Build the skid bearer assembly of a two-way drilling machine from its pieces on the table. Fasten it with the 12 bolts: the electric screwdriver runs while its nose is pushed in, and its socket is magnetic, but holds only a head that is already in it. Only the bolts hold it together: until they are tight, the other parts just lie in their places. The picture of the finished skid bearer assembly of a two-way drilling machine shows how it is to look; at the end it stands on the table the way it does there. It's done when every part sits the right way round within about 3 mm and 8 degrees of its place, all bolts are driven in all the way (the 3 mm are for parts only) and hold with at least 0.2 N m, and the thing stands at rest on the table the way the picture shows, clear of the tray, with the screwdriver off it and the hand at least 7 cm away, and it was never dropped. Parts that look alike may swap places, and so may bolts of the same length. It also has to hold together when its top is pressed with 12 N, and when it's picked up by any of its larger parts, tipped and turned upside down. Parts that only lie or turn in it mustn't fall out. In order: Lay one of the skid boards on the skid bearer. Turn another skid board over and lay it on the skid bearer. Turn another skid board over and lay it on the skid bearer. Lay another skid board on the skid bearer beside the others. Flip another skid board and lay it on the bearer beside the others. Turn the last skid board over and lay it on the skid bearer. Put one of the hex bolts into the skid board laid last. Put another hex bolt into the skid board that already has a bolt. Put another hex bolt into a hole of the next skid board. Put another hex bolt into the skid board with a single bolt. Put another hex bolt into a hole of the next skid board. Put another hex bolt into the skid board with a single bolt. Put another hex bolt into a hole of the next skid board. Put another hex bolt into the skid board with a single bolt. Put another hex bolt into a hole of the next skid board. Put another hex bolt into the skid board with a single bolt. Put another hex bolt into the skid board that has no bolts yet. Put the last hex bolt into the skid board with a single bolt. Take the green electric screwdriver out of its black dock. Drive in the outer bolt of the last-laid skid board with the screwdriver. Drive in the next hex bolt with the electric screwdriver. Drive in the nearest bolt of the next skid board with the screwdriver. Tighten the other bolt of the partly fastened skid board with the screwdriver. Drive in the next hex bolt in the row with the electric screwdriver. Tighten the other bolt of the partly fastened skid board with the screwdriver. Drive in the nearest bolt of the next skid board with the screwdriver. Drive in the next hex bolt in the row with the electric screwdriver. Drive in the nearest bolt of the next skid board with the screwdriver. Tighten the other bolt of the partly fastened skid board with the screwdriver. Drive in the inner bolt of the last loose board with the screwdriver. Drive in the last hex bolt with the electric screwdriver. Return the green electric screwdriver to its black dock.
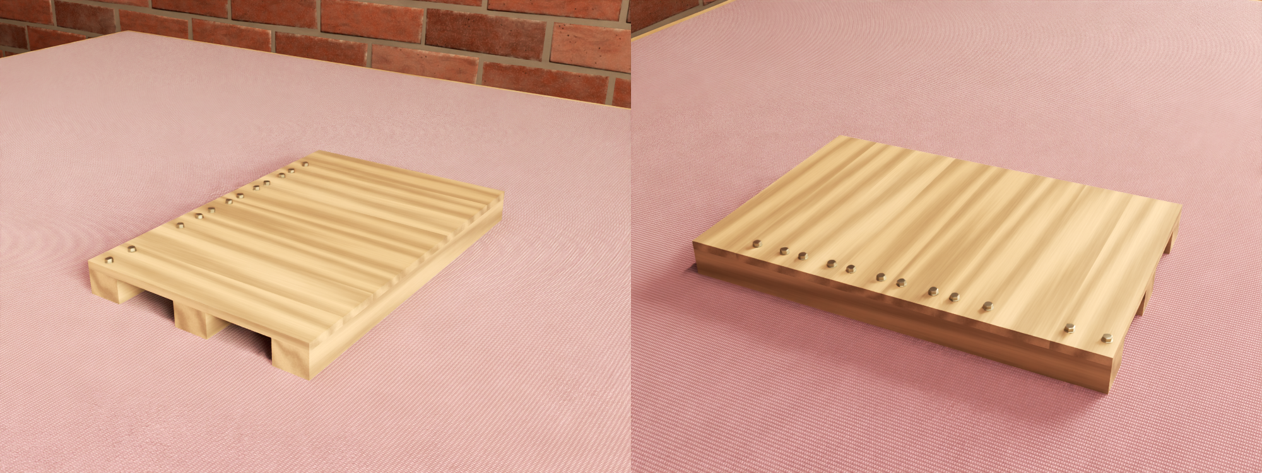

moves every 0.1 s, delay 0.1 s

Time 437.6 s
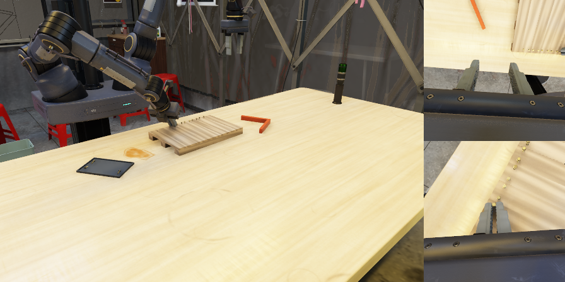C523 R457611548520577560595499469006e388518487 L519548585500600500422500437048e451466617

R498501500500500500514
R498500500500500500505
hold
hold
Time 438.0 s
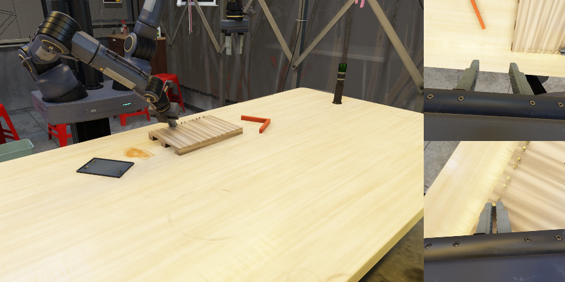C523 R457611548521577560595499468006e388518487 L519548585500600500422500437048e451466617

hold
hold
hold
R500498500
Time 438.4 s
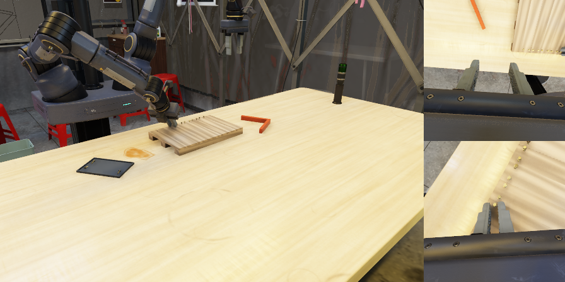C523 R457611548520577560595500469011e388518487 L519548585500600500422500437048e451466617

R499495500
R498491497498500500500
R496489493495500501500
R492488483490499503500
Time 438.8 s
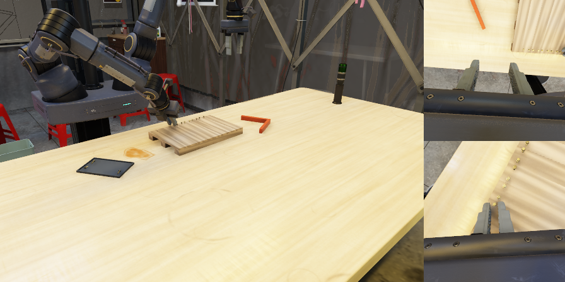C523 R457609547520579558595499469011e388517487 L519548585500600500422500437048e451466617

R488488473486498504500
R483492462481498506500
R479495453476498507500
R477498448474498508500
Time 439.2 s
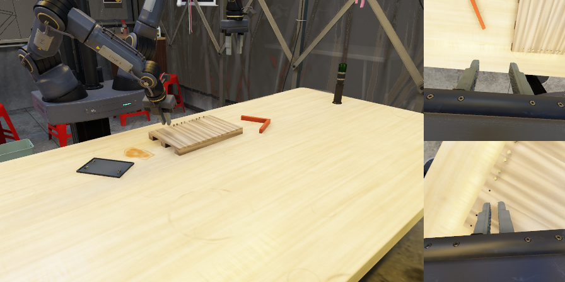C523 R451605534513591539596499471011e386504493 L519548585500600500422500437048e451466617

R476500446474498508500
R475501443473498508500e505475531
R476500445473498507500
R476499444472498507500
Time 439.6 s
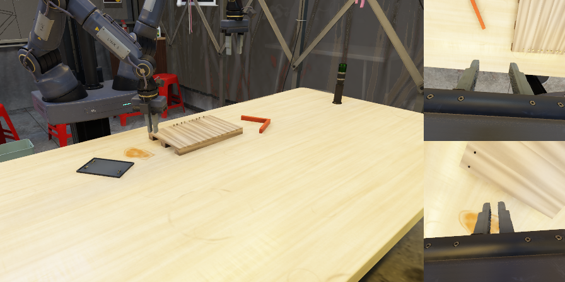C523 R442605512501600504596500474011e386491504 L519548585500600500422500437048e451466617

R476500445473498507500
R476500444472498507500
R476502446473498506500
R477506449473498506500
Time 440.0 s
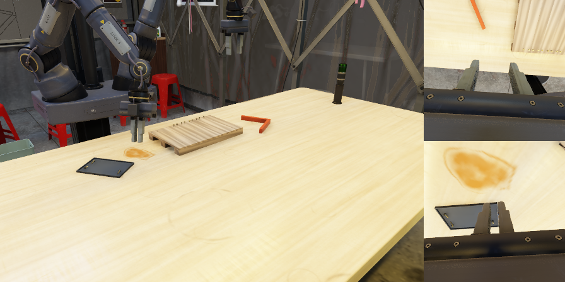C523 R432605489492594466597500476011e391486516 L519548585500600500422500437048e451466617

R480510456476498506500
R485513467480498505500
R490514477485498503500
R495512488491499501500
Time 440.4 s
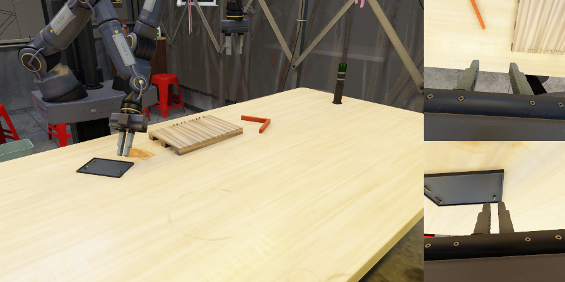C523 R425610473487578439598500479011e402493528 L519548585500600500422500437048e451466617

R497508495
R498504499498500500500
hold
R499500501
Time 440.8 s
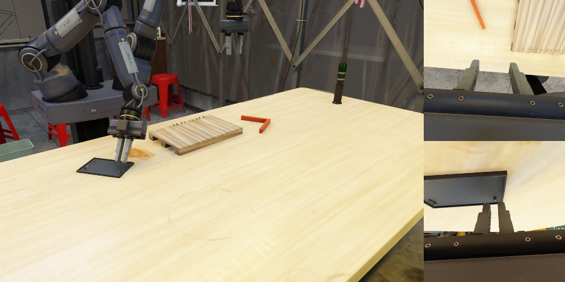C523 R424613470486574434598499479011e408498532 L519548585500600500422500437048e451466617

hold
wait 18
R499501497501499500500
R498504491501498500500
R498506488500498500500
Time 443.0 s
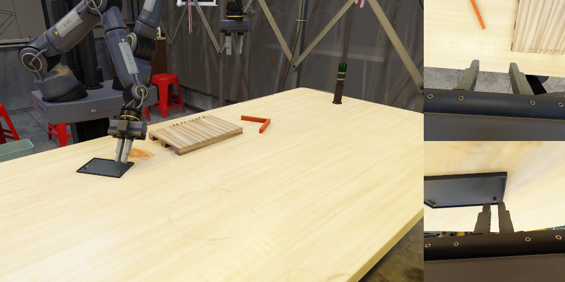C523 R424613470487574435598500480011e408499532 L519548585500600500422500437048e451466617

R497508489500498500500
R498507493
R497504496500499500500
R497501498500498500500
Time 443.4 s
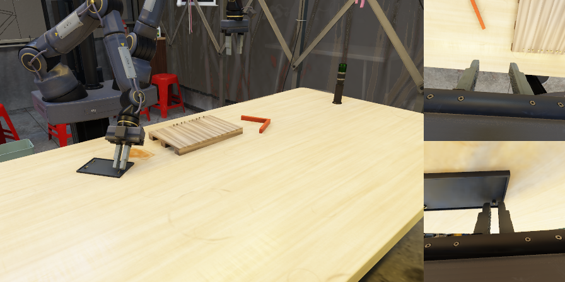C523 R424616466488575434598500482011e409501530 L519548585500600500422500437048e451466617

R497500500500498500500
R497500501
R498500501500499500500
R498501501
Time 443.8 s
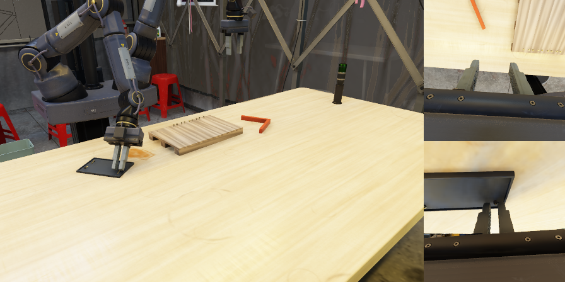C523 R423617466489574434599500484011e409502530 L519548585500600500422500437048e451466617

R499501501
hold
R499501500
hold
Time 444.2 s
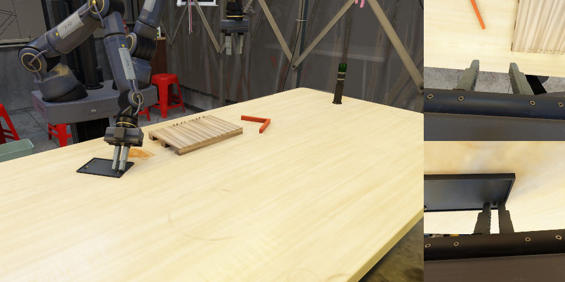C523 R423617466490574434599501485011e410502531 L519548585500600500422500437048e451466617

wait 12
R499499500500500500489
hold
hold
hold
